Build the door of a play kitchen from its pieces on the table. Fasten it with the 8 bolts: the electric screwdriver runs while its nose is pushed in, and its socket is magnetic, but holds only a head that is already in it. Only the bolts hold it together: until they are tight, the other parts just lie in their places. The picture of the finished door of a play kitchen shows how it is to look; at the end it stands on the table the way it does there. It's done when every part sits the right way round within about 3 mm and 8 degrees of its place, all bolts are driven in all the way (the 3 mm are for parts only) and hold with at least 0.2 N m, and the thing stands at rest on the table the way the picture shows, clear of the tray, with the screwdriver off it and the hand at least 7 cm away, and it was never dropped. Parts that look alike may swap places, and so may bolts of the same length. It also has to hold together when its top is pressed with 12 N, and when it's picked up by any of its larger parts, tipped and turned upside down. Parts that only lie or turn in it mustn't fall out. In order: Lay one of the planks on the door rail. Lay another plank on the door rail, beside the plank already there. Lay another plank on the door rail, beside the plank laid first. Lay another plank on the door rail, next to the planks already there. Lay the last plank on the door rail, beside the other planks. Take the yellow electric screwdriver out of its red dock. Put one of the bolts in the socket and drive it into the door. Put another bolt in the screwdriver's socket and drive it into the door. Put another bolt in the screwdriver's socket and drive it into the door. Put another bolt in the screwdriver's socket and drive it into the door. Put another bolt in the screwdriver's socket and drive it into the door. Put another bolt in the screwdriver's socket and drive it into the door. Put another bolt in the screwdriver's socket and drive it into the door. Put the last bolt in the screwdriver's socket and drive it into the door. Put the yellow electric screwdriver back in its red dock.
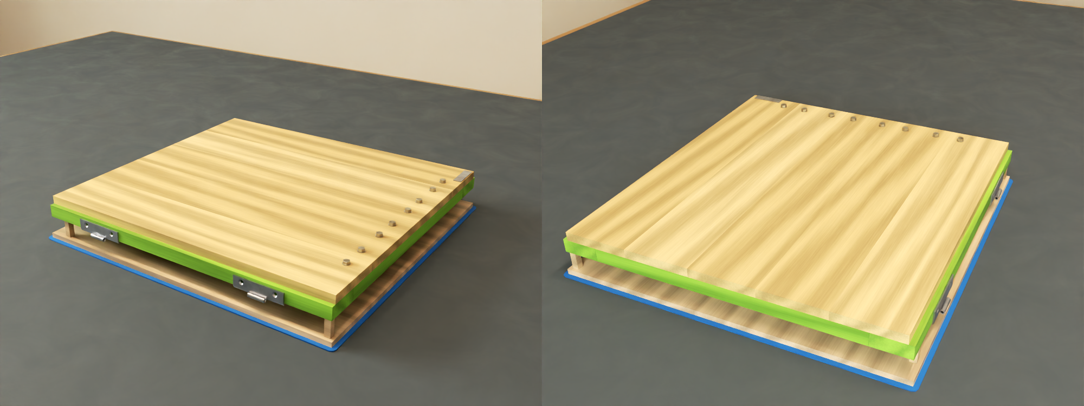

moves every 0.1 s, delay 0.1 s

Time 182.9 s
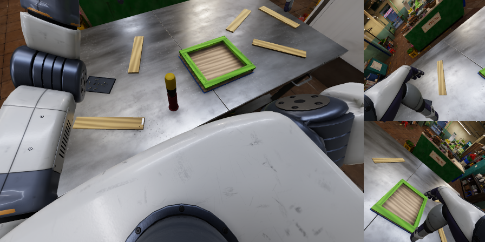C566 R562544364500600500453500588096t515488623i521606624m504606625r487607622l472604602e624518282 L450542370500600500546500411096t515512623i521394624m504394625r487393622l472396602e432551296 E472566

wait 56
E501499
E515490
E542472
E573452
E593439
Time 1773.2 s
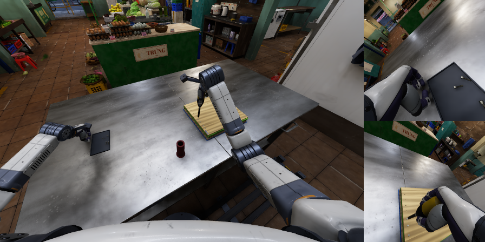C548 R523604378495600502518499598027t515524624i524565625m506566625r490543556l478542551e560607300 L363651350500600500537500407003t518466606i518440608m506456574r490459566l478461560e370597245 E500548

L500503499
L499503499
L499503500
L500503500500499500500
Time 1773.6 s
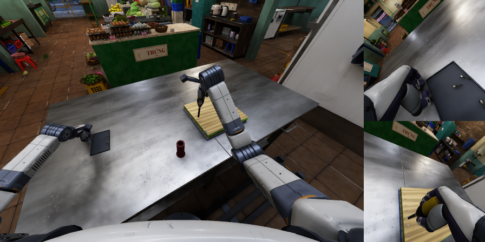C548 R523604378495600502518499598027t515524624i524565625m506566625r490543556l478542551e560607300 L363652350500600500537500407003t518466606i518440608m506456574r490459566l478461560e370597245 E500548

L500500500500500500500
hold
L500500499
hold
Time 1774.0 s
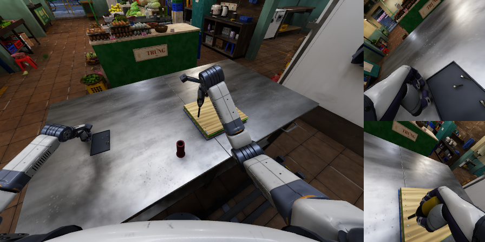C548 R523604378495600502518499598027t515524624i524565625m506566625r490543556l478542551e560607300 L363652350500600500537500407003t518466606i518440608m506456574r490459566l478461560e370597244 E500548

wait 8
Li500501500
L501500501500499500500
L503501502
L505501502500501501500
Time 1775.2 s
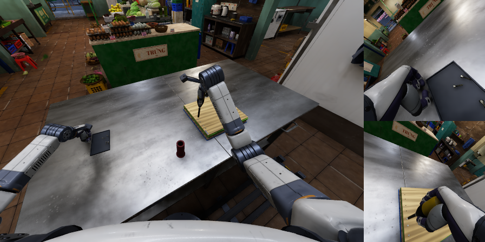C548 R523604378495600502518499598027t515524624i524565625m506566625r490543556l478542551e560607300 L364652350500600500537500407003t518466606i518440608m506456574r490459566l478461560e370598245 E500548

L505501503500502501500
L506500504500504500500
L507500505500505500500
L508500506500506500500i500499500
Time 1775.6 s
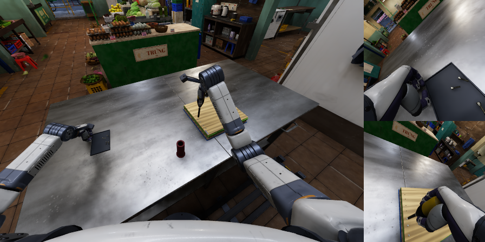C548 R523604378495600502518499598027t515524624i524565625m506566625r490543556l478542551e560607301 L365652351499600500535500406003t517467606i518441608m507456574r490459566l478461560e371598246 E500548

L509500506500507499500
L510501506500507499500i499499500
L511501506500507500500
L511501506500507500500t501500501
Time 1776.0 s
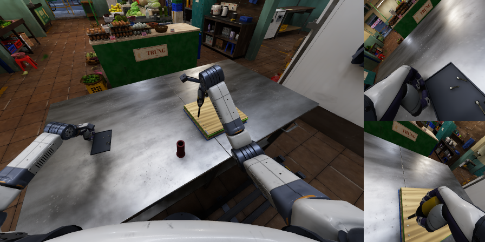C548 R523604378495600502518499598027t515524624i524565625m506566625r490543556l478542551e560607301 L368652354499600500525500403003t517466606i518440607m507456574r490459566l478461560e371598248 E500548

L511501506500508500500t502500501
L512501506500508500500
Ri498486496 L513501506500508500500
L513501506500509500500
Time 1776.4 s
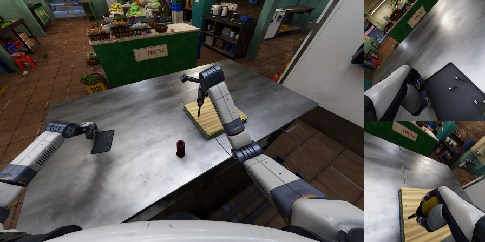C548 R523604378495600502518499598027t515524624i524565625m506566625r490543556l478542551e560607301 L371652356499600500515500401003t517466607i518440608m507456574r490459566l478461560e372598250 E500548

L514502506500509499500
L515501506500509499500
L516501505500509500500
L516501505500510500500
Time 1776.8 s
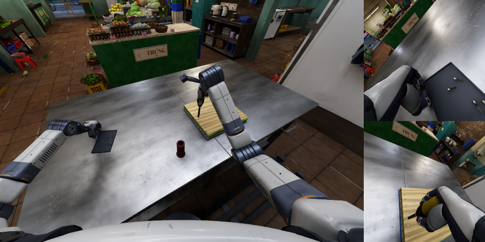C548 R523604378495600502518499598027t515524624i524565626m506566625r490543556l478542551e561607301 L375652358499600500503500400003t517466607i518440608m507456574r490459566l478461560e372598252 E500548

L516502504500510500500
L515502504500510500500t502500500
L516501503500510500500i499500501
L516501503500510499500
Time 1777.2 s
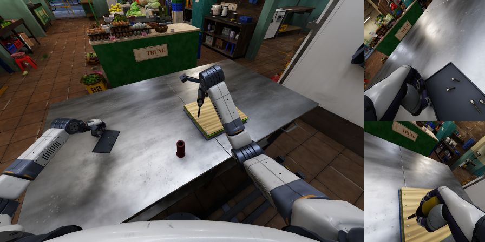C548 R523604378495600502518499598027t515524624i524565626m506566625r490543556l478542551e560607301 L379652360499600500490500401003t517466607i518440608m507456574r490459566l478461560e373599254 E500548

L516501502500510499500
L516502501500510500500
L516502501500510500500
L516502501500510500500
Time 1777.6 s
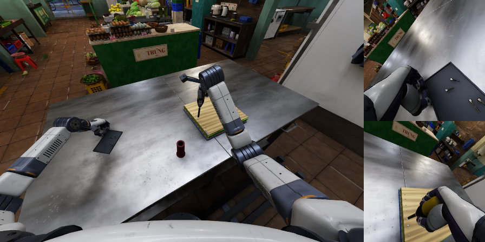C548 R523604378495600502518499598027t515524624i524565626m506566625r490543556l478542551e561607300 L384652361499600501476500403003t517466607i518440608m507456574r490459566l478461560e374599256 E500548

L517502501499510500500t502500499
L517502500499510500500
L517502499500510500500
L517502499500510500500t502499500
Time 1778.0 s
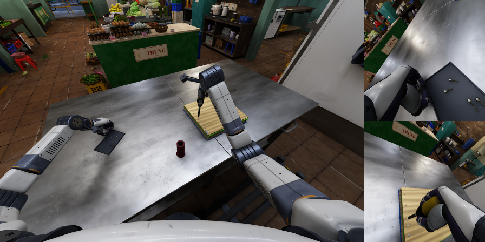C548 R523604378495600502518499598027t515524624i524565626m506566625r490543556l478542551e560607300 L389652361499600500464500407003t517466606i518440608m507456574r490459566l478461560e375599258 E500548

L517502499500510499500
L517502498499509499500i500499500
L517502497499509500500
L517501496500510500500
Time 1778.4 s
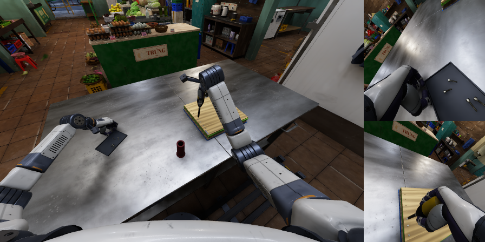C548 R523604378495600502518499598027t515524624i524565626m506566625r490543556l478542551e560607300 L394652361500600500452500412003t517466606i518440608m507456574r490459566l478461560e376600260 E500548

L517501495500510500500t503500501
L516501495500510500500
L515501496500510500500
L515501495500510500500
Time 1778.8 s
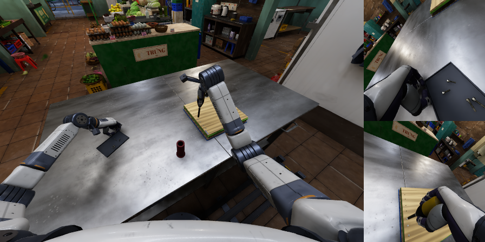C548 R523604378495600502518499598027t515524624i524565626m506566625r490543556l478542551e560607300 L399652360499600501440500420003t517466606i518439608m507456574r490459566l478461560e377601261 E500548

L515501494500510500500
L515501494500510500500
L514501494500509500500
L513501494500509500500t502501501
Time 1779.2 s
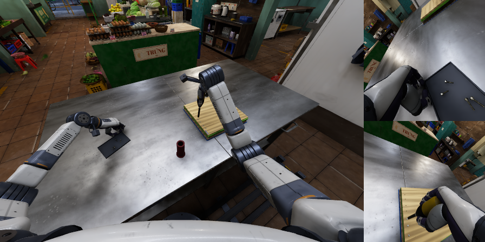C548 R523604378495600502518499598027t515524624i524565626m506566625r490543556l478542551e560607300 L403652359499600501431500428003t518466606i518439608m507456574r490459566l478461560e378601262 E500548

L512501493499509500500i500501500
Rt503529490 L512501493499508500500
L512501493500508500500
L511501493500508500500
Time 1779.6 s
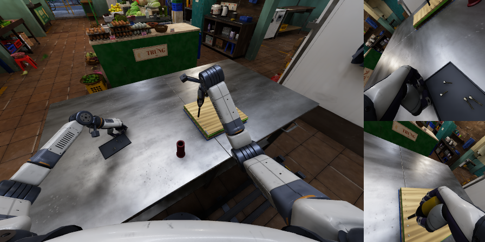C548 R523604378495600502518499598027t515524624i524565626m506566625r490543556l478542551e560607300 L407652357499600500422500437004t518466607i518440608m507456574r490459566l478461560e378601263 E500548

L510501492500507500500
L510501492500507500500
L510501492500507500500
L510501492500507500500t501500500
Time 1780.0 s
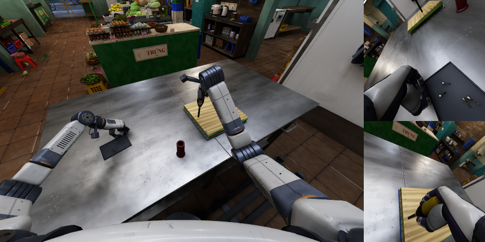C548 R523604378495600502518499598027t515524624i524565626m506566625r490543556l478542551e560607300 L410652355499600501416500445004t518467607i518440608m507456574r490459566l478461560e379602264 E500548

L510500492500507500500t501500499
L510501492499507499500
L509501493499507499500
L505499495500505500500
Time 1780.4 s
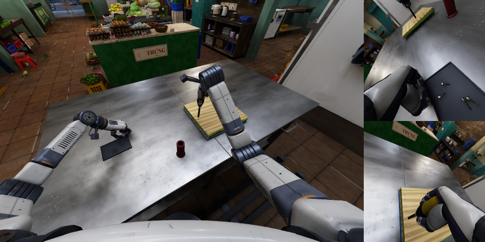C548 R523604378495600502518499598027t515524624i524565626m506566625r490543556l478542551e560607300 L413652353500600500412500453004t518467606i518440608m507456574r490459566l478461560e379602264 E500548

L502497498
L500492502t501499500
L499486504
L498481505t500499500
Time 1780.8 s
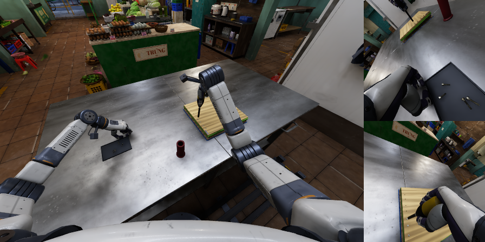C548 R523604378495600502518499598027t515524624i524565626m506566625r490543556l478542551e560607300 L414650353500600500410500456003t519466606i518440608m507456574r490459566l478461560e379601266 E500548

L497480505t499500500
L498486504
L499494501
hold
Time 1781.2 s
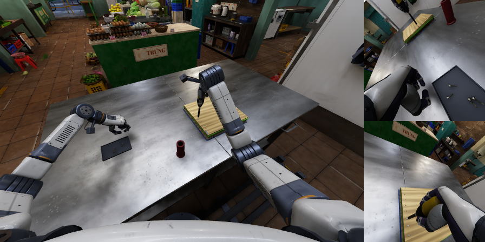C548 R523604378495600502518499598027t515524624i524565626m506566625r490543556l478542551e560607300 L413643355500600501410500456003t518466606i518440608m507456574r490459566l478461560e379599267 E500548

hold
hold
hold
hold
hold
Rm500488496
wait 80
Rt502529490
hold
Rm500487495
hold
hold
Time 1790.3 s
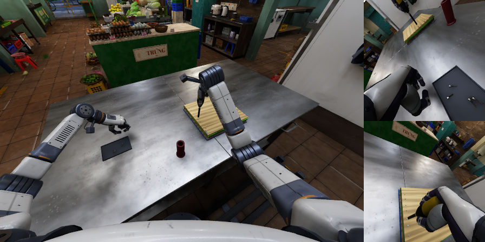C548 R523604378495600502518499598027t515524624i524565626m506567625r490543556l478542551e560607300 L413643355500600501410500456003t518466606i518440608m507456574r490459566l478461560e378599267 E500548

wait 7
Rt503529490
hold
hold
hold
hold
hold
Ri497486495
hold
hold
hold
hold
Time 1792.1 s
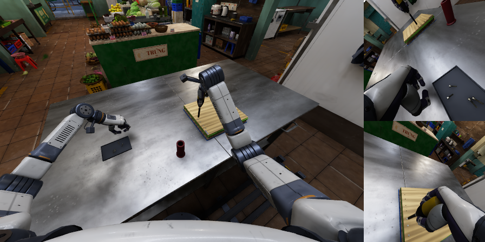C548 R523604378495600502518499598027t515524624i523565625m506566625r490543556l478542551e560607300 L413644355500600501410500456003t518466606i518440608m507456574r490459566l478461560e378599267 E500548

hold
Ri499486495
hold
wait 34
L500497500500499500500
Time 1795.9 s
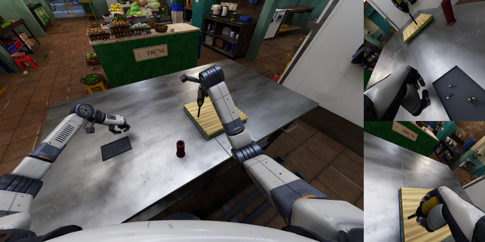C548 R523604378495600502518499598027t515524624i524565625m506566625r490543556l478542551e560607300 L413644355500600501410500456003t518466606i518440608m507456574r490459566l478461560e378599267 E500548

L500486499500497500500
L500477498500494500500
L501478496500488500500
L501485494500484500500
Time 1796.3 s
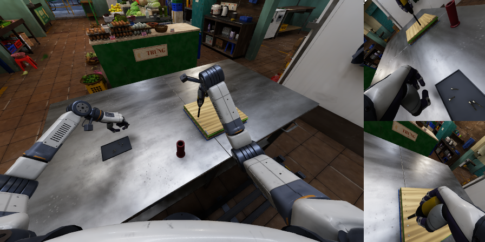C548 R523604378495600502518499598027t515524624i524565625m506566625r490543556l478542551e560607300 L413636354500600501415500448003t518466606i518440608m507456574r490459566l478461560e376597265 E500548

L501489494500482500500
L501491495500481499500
L501491495500481499500e490491486
L500491495500481500500
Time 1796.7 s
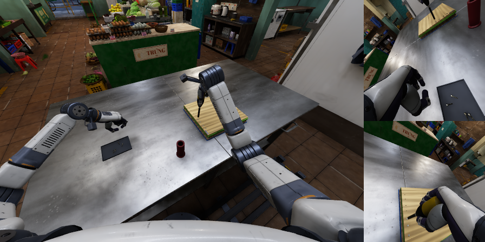C548 R523604378495600502518499598027t515524624i524565625m506566625r490543556l478542551e560607300 L414632352500600500432500427003t518466606i518440608m507456574r490459566l478461560e372595259 E500548

L500491495500481500500
L501492495500482500500
L502491494500482500500
L502491495500481500500
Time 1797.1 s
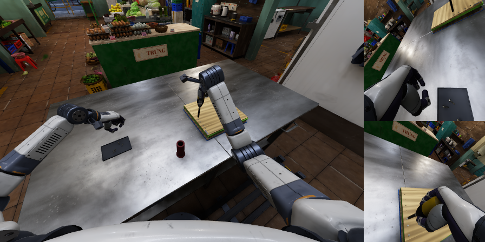C548 R523605378495600502518499598027t515524624i524565625m506566625r490543556l478542551e560607300 L414629350500600500454500411003t518466606i518440608m507456574r490459566l478461560e369592255 E500548

L502491495500481500500
L502491495500481500500
L501490495500481500500
L501490495500481500500
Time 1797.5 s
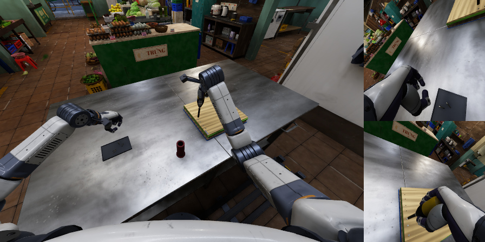C548 R523605378495600502518499598027t515524624i524565625m506566625r490543556l478542551e560607300 L415625348500600501480500402003t518466606i518440608m507456574r490459566l478461560e369592254 E500548

L501491495500481500500
L502491495500482500500
L501491495500482500500
L501492495500481500500
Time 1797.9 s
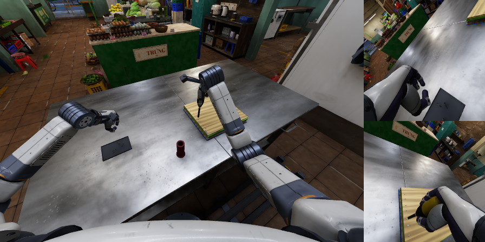C548 R523605378495600502518499598027t515524624i524565625m506566625r490543556l478542551e560607300 L415621346500600501507501400003t518466606i518440608m507456574r490459566l478461560e371595255 E500548

L501494495500481500500
L502496495500481500500
L502498494499481501500
L501501495499482501500
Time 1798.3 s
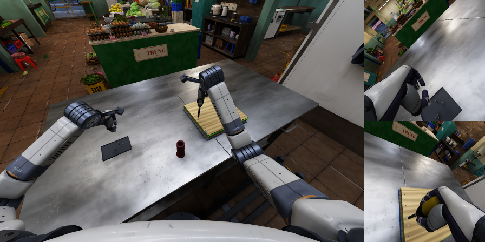C548 R523605378495600502518499598027t515524624i524565625m506566625r490543556l478542551e560607300 L416619344500600501535501406003t518466606i518440608m507456574r490459566l478461560e374598259 E500548

L501505495500482500500
L501507495500481500500
L501507495500481500500
L501506495500482501500
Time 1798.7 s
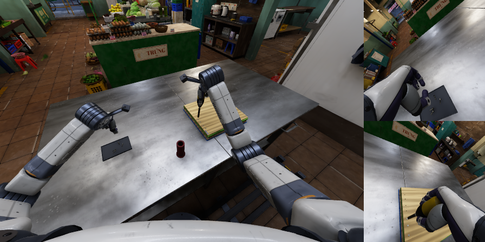C548 R523604378495600502518499598027t515524624i524565625m506566625r490543556l478542551e560607300 L416622342500600501558501419003t518466606i518440608m507456574r490459566l478461560e380604263 E500548

L501507495500481501500
Rm500487494 L501507494499481500500e512509510
L503507495499482500500e502495513
L504507496500482500500e484467520
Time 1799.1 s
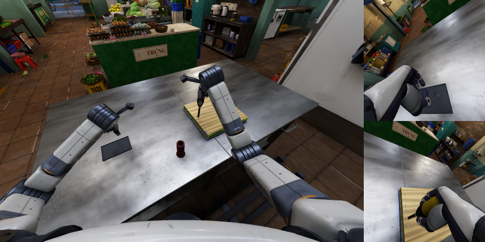C548 R523604378495600502518499598027t515524624i524565625m506566625r490543556l478542551e560607300 L417624340499600500578501438003t518466606i518440608m507456574r490459566l478461560e384606267 E500548

Rm500487495 L502507496500482500500e475447524
Rt503529490 L498506494500481500500e479445524
L499506494499481500500e489453523
L500506494499481499500e496460523
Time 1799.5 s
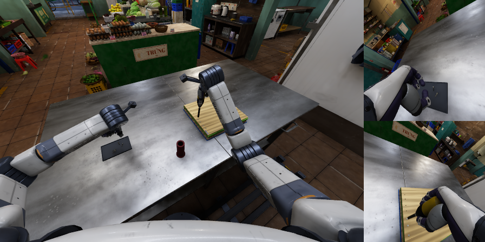C548 R523604378495600502518499598027t515524624i524565625m506566625r490543556l478542551e560607300 L417627338498600501591502458003t518466606i518440608m507456574r490459566l478461560e377590275 E500548

L501507495500481499500e501468520
L501507495500481500500e504475518
L501507495499481500500e506480517
L501508495499481500500e507485515
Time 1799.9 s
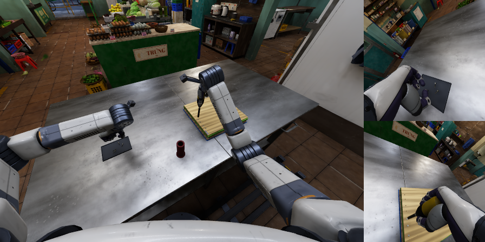C548 R523605378495600502518499598027t515524624i524565625m506566625r490543556l478542551e560607300 L418630336499600500599501487003t518466606i518440608m507456574r490459566l478461560e377574285 E500548

L501508495500481500500e507490513
L501511495500482500500e507494511
L502519496500486500500e507500508
L501525497500491500500
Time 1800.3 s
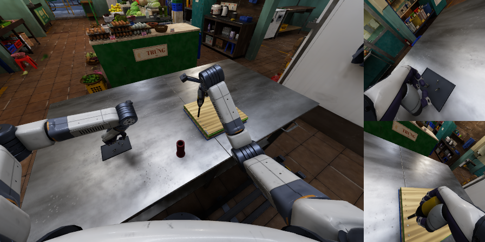C548 R523604378495600502518499598027t515524624i524565625m506566625r490543556l478542551e560607300 L418634334499600500599501511003t518466606i518440608m507456574r490459566l478461560e379571289 E500548

L500526498
L500522499
L500512500
Rt504529490
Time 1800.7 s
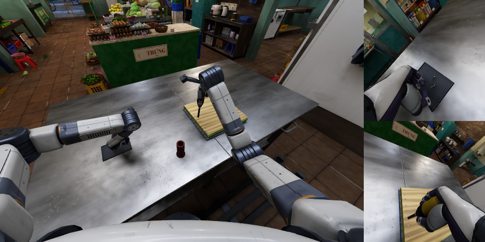C548 R523605378495600502518499598027t515524624i524565625m506566625r490543556l478542551e560608300 L418645334498600500599502516003t518466606i518440608m507456574r490459566l478461560e382575290 E500548

hold
Rt503529490
hold
hold
Ri497486496
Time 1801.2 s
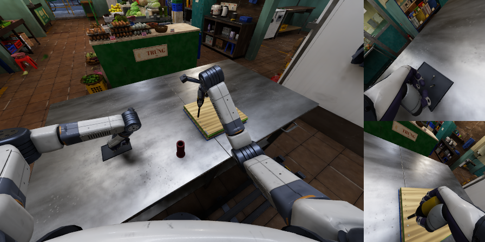C548 R523605378495600502518499598027t516524624i524565625m506566625r490543556l478542551e560608300 L418645334498600500599502516003t518466606i518440608m507456574r490459566l478461560e382575290 E500548

hold
hold
hold
Rt502529490
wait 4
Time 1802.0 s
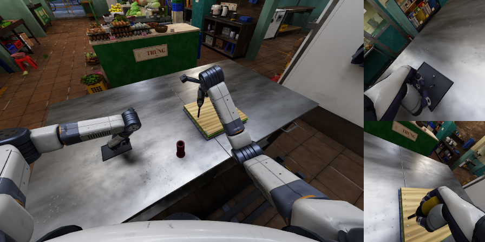C548 R523605378495600502518499598027t516524624i523566626m506566625r490543556l478542551e560608300 L418645334498600500599502516003t518466606i518440608m507456574r490459566l478461560e382575290 E500548

hold
Rt501529490
hold
hold
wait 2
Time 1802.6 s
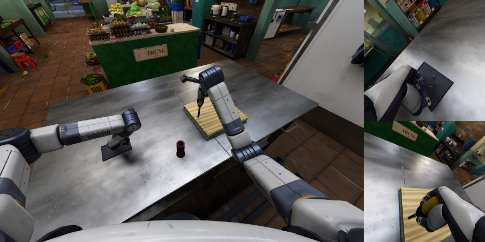C548 R523605378495600502518499598027t515524624i523565626m506566625r490543556l478542551e560608300 L418645334498600500599502516003t518466606i518440608m507456574r490459566l478461560e382575290 E500548

hold
hold
hold
hold
Ri499487496
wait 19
Ri497486496
Rt503529490
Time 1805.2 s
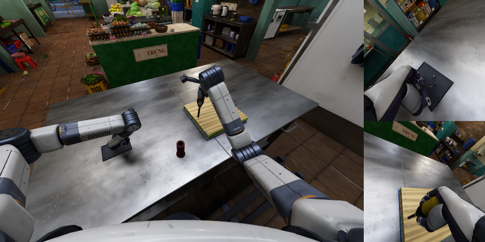C548 R523605378495600502518499598027t515524624i524565626m506566625r490543556l478542551e560608300 L418645334498600500599502516003t518466606i518440608m507456574r490459566l478461560e382575290 E500548

hold
hold
hold
hold
